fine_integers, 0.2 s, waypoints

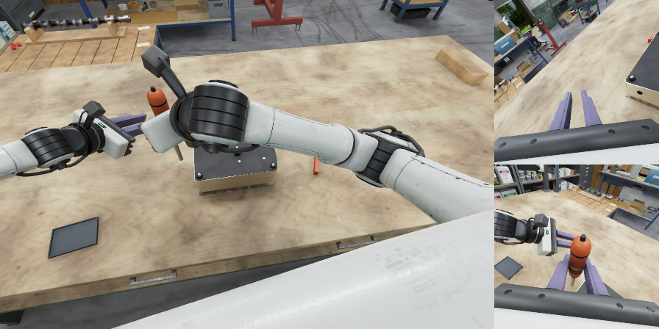R 520 52 1026, 72 36 -60, 45 -89 0, 32. L 670 127 907, 70 -50 -51, -70 -64 -32, 22. Base. Head -16 55. Camera 140 -20 1355, 56 -16 -82, -28 -96 0
51975,5177,102577,-25600,-6124,-12894,3158,66997,12664,90743,23047,-12712,14823,2209,0,0,0,-2803,9534

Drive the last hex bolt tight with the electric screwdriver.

50019,1995,99777,-25770,-6013,-12927,0,66957,12689,90716,23108,-12599,14662,2209,0,3,3,-2790,9534
